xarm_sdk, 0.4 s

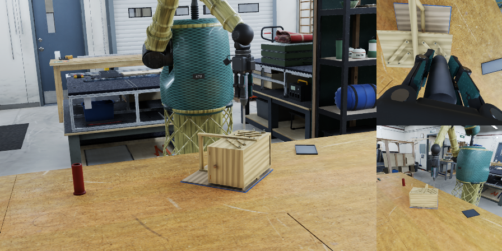R 689 158 329, 0 0 -100, -69 72 0, 32. Base. Camera 2517 -100 626, -97 1 -22, 3 100 -5
arm.set_servo_cartesian([688.6, 157.7, 329.4, -179.9, -0.2, -136.0])
arm.set_gripper_position(240)
base.move(0.0, 0.0, 0.0)

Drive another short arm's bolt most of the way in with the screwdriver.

arm.set_servo_cartesian([687.4, 203.8, 329.9, -180.1, -0.1, -136.0])
arm.set_gripper_position(173)
